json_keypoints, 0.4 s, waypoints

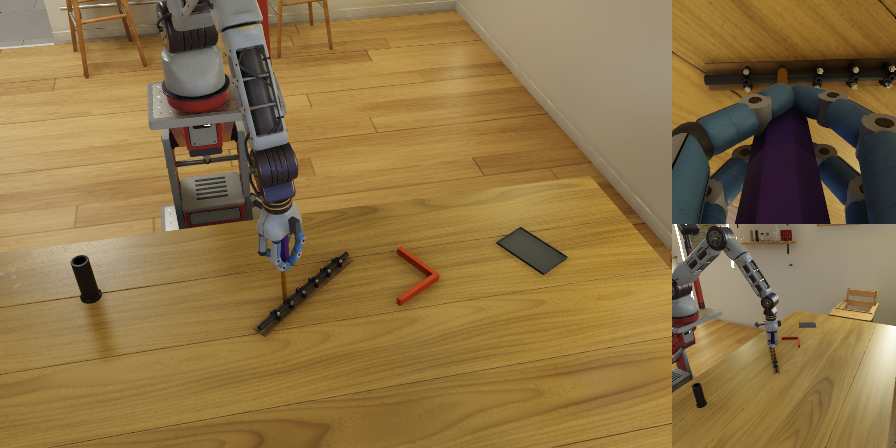R 768 130 150, -2 2 -100, -62 78 3, 0, tips 21 -1 143, 18 10 146, -18 6 144, -18 -7 145. Base. Camera 1806 4 1125, -74 17 -64, 22 98 1
{"arm": {"points": [770.7, 126.8, 270.2, 774.6, 121.8, 149.9, 762.1, 137.4, 150.5], "thumb": [20.8, -0.6, 142.8], "index": [18.4, 9.7, 145.8], "middle": [-18.4, 6.4, 143.9], "ring": [-18.4, -7.0, 145.2]}, "base": [0.0, 0.0, 0.000]}

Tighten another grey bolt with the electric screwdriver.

{"arm": {"points": [769.4, 127.5, 271.1, 773.5, 122.3, 150.9, 761.0, 137.9, 151.5], "thumb": [17.7, 17.1, 131.5], "index": [18.4, -26.6, 121.7], "middle": [-18.4, -23.3, 123.4], "ring": [-18.4, 27.8, 121.2]}}
